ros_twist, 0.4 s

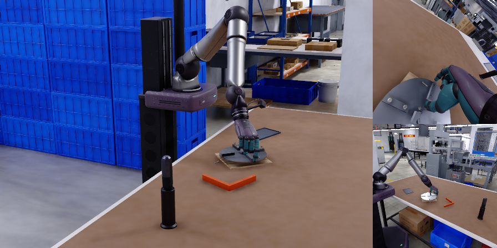R 487 -340 38, 0 -1 -100, 71 -71 0, 40, tips 15 9 125, 15 84 125, 6 44 70, -10 41 61, -21 39 56. Base. Camera 1054 -1987 682, -43 86 -29, 89 45 -1

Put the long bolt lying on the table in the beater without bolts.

twist: {linear: {x: 0.004, y: 0.010, z: 0.040}, angular: {x: 0.00, y: 0.00, z: 0.00}}
gripper: {position: 0.040}
thumb: {thumb_x: 0.000, thumb_y: 0.000, thumb_z: 0.000}
index: {index_x: 0.000, index_y: 0.000, index_z: 0.000}
middle: {middle_x: 0.000, middle_y: -0.001, middle_z: 0.003}
ring: {ring_x: 0.002, ring_y: -0.003, ring_z: 0.013}
little: {little_x: -0.001, little_y: 0.000, little_z: 0.002}
cmd_vel: {linear: {x: 0.000, y: 0.000}, angular: {z: 0.000}}
